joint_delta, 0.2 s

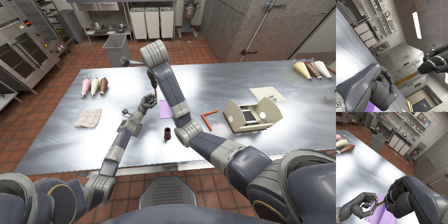R joints -27 58 -7 82 -14 -103 26, 571 34 307, 8 4 -100, 100 0 8, 26, tips 16 28 124, 23 68 125, 6 71 124, -10 43 56, -21 42 51. L joints 27 17 -41 66 137 -38 -30, 582 24 176, 18 -96 23, -98 -19 -3, 0, tips 18 -39 106, 20 -51 108, 7 -45 64, -11 -42 58, -22 -41 52. Torso joints 581. Base. Camera 108 -5 673, 59 -4 -80, -7 -100 0

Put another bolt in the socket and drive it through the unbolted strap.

R500500500500500499500485t503530489i498487496m500482493r499500500l501499500 L501498498507496504505500t501496498i501504498m500500500r500500500l501501501
